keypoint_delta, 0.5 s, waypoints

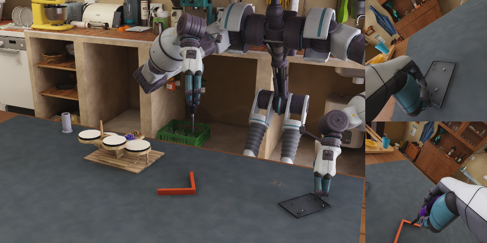R 40 453 1371, 0 100 -4, -11 -4 -99, 25, tips 22 35 153, 33 79 155, 9 82 154. L 461 759 1252, -4 100 -2, 25 3 97, 0, tips 24 -45 133, 27 -72 136, 8 -54 93. Base. Camera 1547, 0 37 93, 100 0 0

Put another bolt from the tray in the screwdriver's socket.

R500499500499499486502500515t501524492i499492498m499485494 L485509506500500500501500500t500499500i500500500m500499499 B500500500
